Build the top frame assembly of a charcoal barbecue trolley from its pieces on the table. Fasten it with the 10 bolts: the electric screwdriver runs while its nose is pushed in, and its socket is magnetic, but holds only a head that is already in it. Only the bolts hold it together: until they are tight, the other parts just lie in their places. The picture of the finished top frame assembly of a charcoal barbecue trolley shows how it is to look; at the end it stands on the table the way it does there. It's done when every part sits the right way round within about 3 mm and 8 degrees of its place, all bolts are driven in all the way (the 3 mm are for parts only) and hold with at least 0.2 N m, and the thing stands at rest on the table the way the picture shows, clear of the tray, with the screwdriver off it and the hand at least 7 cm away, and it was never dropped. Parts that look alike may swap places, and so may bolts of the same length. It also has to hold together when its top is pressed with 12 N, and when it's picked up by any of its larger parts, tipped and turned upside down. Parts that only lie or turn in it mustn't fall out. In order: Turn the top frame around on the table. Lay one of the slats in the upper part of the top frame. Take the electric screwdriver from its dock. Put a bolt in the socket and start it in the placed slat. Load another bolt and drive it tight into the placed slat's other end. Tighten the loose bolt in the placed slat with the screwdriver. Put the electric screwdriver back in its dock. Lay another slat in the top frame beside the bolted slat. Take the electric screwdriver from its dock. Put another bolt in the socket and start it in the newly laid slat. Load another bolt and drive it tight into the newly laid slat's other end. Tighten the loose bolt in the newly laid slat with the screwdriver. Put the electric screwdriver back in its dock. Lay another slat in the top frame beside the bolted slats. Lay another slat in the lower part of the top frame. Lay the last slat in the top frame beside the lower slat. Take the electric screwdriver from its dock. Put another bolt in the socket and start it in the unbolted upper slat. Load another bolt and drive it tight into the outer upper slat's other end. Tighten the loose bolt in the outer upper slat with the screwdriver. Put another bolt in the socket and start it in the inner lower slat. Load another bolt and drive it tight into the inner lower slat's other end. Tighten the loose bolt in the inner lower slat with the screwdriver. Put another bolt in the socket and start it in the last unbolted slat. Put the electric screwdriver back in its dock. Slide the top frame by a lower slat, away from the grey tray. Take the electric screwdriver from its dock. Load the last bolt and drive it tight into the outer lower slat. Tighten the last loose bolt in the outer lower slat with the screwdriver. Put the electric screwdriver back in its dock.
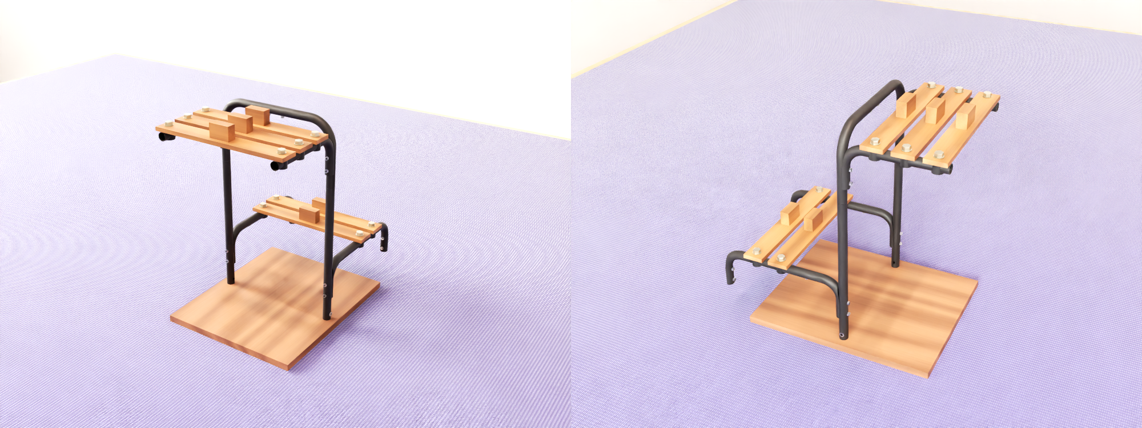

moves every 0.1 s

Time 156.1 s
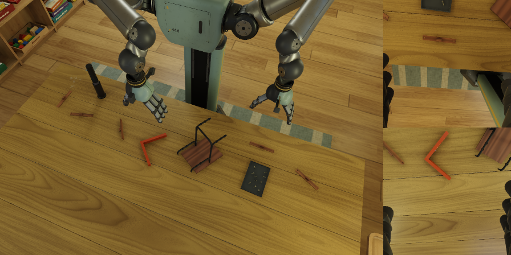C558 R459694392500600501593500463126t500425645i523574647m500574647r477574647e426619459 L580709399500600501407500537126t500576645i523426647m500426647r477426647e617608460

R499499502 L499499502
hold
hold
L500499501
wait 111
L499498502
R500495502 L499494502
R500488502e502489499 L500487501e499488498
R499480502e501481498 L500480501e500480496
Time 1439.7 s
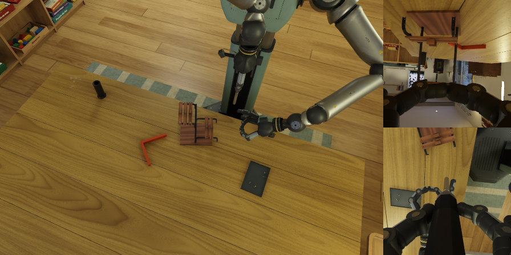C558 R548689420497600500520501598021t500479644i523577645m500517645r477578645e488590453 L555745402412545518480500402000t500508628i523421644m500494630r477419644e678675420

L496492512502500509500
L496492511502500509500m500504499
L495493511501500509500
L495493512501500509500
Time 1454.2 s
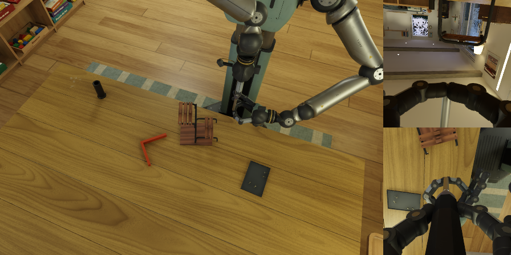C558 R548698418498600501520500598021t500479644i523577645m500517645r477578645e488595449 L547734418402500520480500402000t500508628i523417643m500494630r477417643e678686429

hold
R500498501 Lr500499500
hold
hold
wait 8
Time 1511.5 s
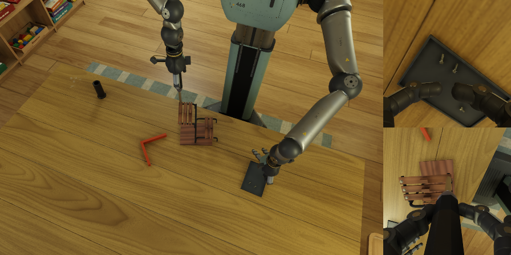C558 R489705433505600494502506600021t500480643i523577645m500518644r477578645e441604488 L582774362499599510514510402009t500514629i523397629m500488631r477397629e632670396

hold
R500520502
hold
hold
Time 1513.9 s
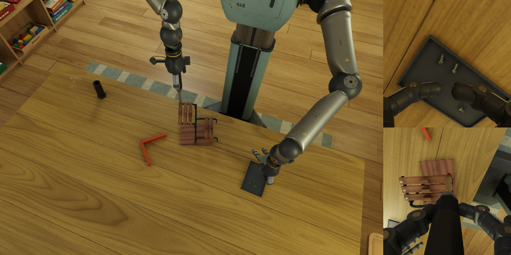C558 R488706433506600494502506600021t500480643i523577645m500519644r477578645e441604489 L582774362499599510514510402009t500514629i523397629m500488631r477397629e631670396

hold
hold
hold
hold
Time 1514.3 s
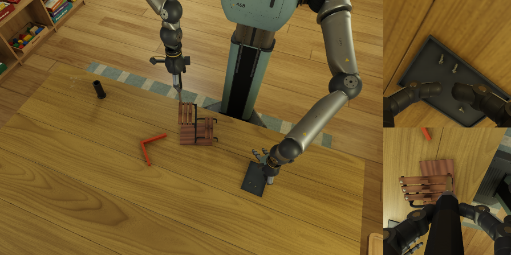C558 R488706433506600494502506600021t500480643i523577645m500519644r477578645e441605489 L582774362499599510514510402009t500514629i523397629m500488631r477397629e631670396

hold
hold
hold
hold
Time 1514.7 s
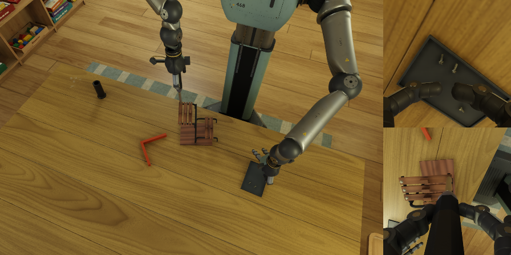C558 R488706433506600494502506600021t500480643i523577645m500519644r477578645e441605489 L582774362499599510514510402009t500514629i523397629m500488631r477397629e631670396

hold
hold
hold
hold
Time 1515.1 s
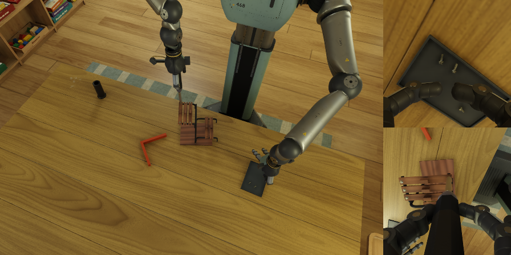C558 R488706433506600494502506600021t500480643i523577645m500519644r477578645e441605489 L582774362499599510514510402009t500514629i523397629m500488631r477397629e631670396

hold
hold
hold
hold
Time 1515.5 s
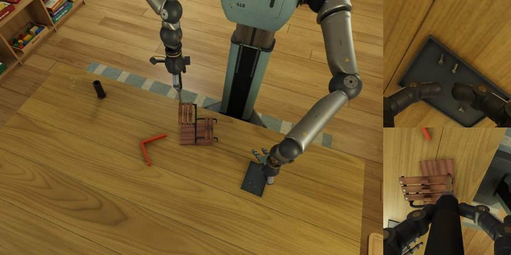C558 R488706433506600494502506600021t500480643i523577645m500519644r477578645e441605489 L582774362499599510514510402009t500514629i523397629m500488631r477397629e631670396

hold
hold
hold
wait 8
R500516503
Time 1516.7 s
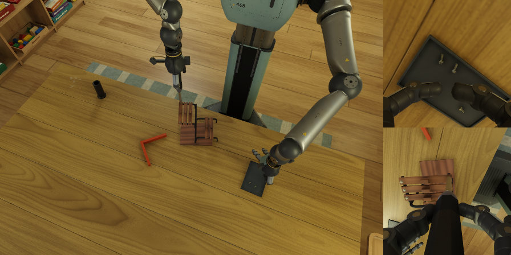C558 R488706433506600494502506600021t500480643i523577645m500519644r477578645e441605489 L582774362499599510514510402009t500514629i523397629m500488631r477397629e631670396

R499510504
R498504505
R498499505
R501496504500500502500
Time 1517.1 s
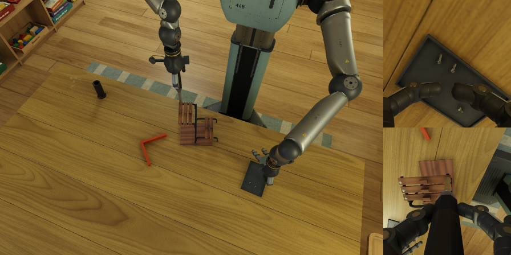C558 R488705434507600494502506600021t500479644i523577645m500518644r477578645e440605491 L582775361499599511514511402009t500514629i523397629m500488631r477397629e632670396

R508497502501500507500t500520492
R514500501502500511500e524484465
R517501499502500512500
R517501498502501512500
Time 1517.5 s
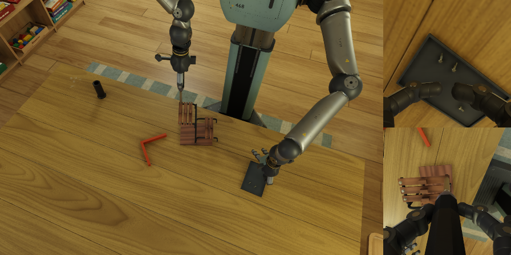C558 R492704434494600496502504600021t500479644i523577645m500518645r477578645e448599481 L582774362499599510514510402009t500514629i523397629m500488631r477397629e632670396

R516502499502501512500m500471486
R516502499502500512500
R515503499502500512500
R516504499502500511500e542494466
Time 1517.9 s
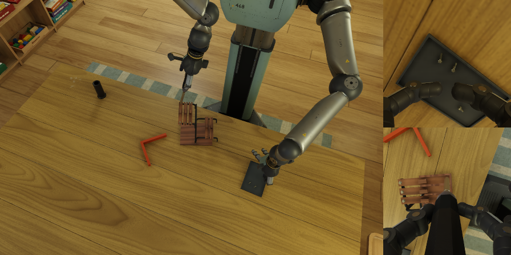C558 R498705433475597499502502600021t500479644i523577645m500518645r477578645e463595465 L582774362499599510514511402009t500514629i523397629m500488631r477397629e632670396

R516505500501500511500e547491469
R515506500501500512500e550493471
R514507499502501512500e551498473
R511505499502501509500e542499481
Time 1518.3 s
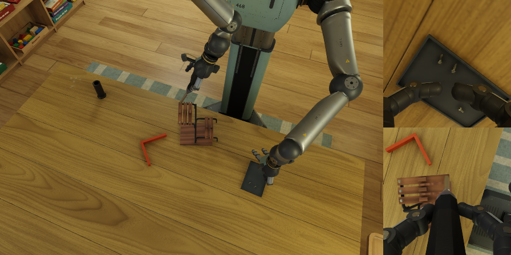C558 R504707432459591501502500600021t500479644i523577645m500518645r477578645e484592453 L582775362499599511514511402009t500514629i523397629m500488631r477397629e632670396

R505501500e525495493
R500497501
R499492501
R499486500
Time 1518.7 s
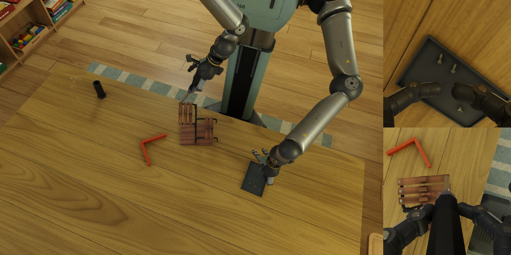C558 R506706431456590502503499600021t500479644i523577645m500518645r477578645e490589452 L582775361499599511514511402009t500514629i523397629m500488631r477397629e632670396

R499482497499500498500e495487511
R494479490500500494500
R485477480500500489500
R478480472500500485500e453502525
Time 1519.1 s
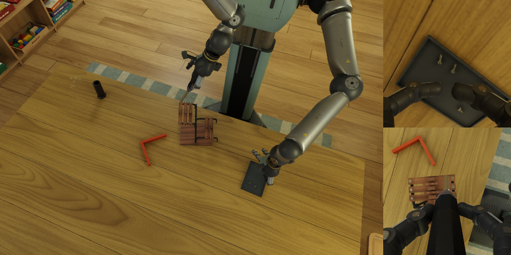C558 R503698426463593502503499600021t500479644i523577645m500518645r477578645e483584459 L582775361499599511514511402009t500514629i523397629m500488631r477397629e632669396

R474486467500500482500
R474493464499500481500
R476498464499499482500
R481501471499499486500e477521503
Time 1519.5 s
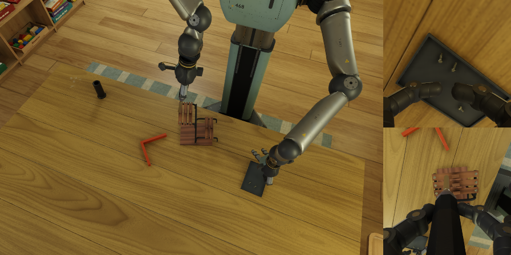C558 R493695411490599502502498600021t500479644i523577645m500518645r477578645e465590467 L582775361499599510514511402009t500514629i523397629m500488631r477397629e632670396

R489502481499500491500
R494502490499500494500e491515497
R498501497
R500501501
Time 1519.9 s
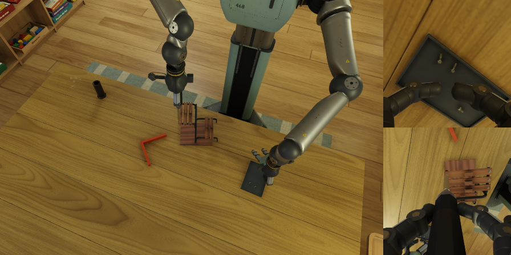C558 R489696405500600502502498600021t500479644i523577645m500518645r477578645e460596468 L582775361499599510514511402009t500514629i523397629m500488631r477397629e632669396

R501500502
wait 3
R500499502
hold
hold
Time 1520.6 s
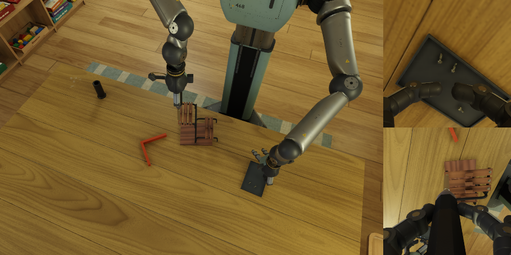C558 R489697405500600501501499600021t500479644i523577645m500518645r477578645e460596468 L582775361499599511514511402009t500514629i523397629m500488631r477397629e632669396

hold
hold
hold
hold
hold
hold
hold
hold
hold
hold
hold
hold
hold
hold
hold
hold
hold
hold
Rm500470485
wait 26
R500499501500502500500
R501499501500507500500
R501498502499513500500
R501498503499518500500
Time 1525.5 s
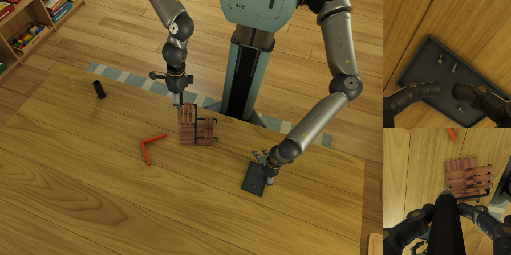C558 R489697405500600501512499599021t500479644i523577645m500518645r477578645e459596468 L582775361499599511514511402009t500514629i523397629m500488631r477397629e632669396

R501499503499522499500
R500499502499524499500
R500499502500523499500
R501500502500519499500t500519493
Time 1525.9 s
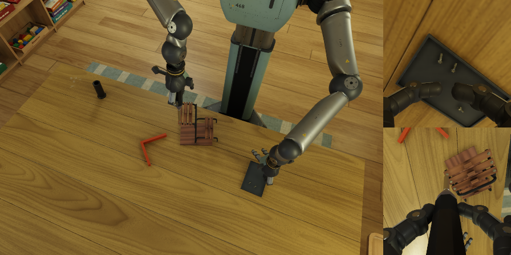C558 R489697405501600500544500590021t500479644i523577645m500518645r477578645e457599468 L582775362499599510514511402009t500514629i523397629m500488631r477397629e632669396

R501500502500513499500
R500499502
Rt500520492
R500499501
